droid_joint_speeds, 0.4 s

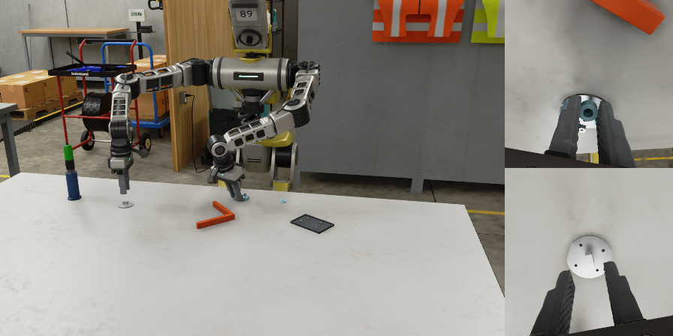R joints 84 48 -104 70 -87 71 -78, 522 -344 62, 0 0 -100, 98 19 0, 30. L joints 74 2 -100 63 -88 92 31, 413 19 24, -31 20 -93, -52 -85 -1, 17. Torso joints 395. Base. Camera 2005 431 697, -92 -20 -33, -21 98 -1

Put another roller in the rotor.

[0.00, 0.00, 0.00, 0.00, 0.00, 0.00, 0.00, 0.73, 0.05, 0.42, -0.04, 0.85, -0.42, -0.51, 0.46, 1.00, 0.000, 0.000, 0.000, 0.000]
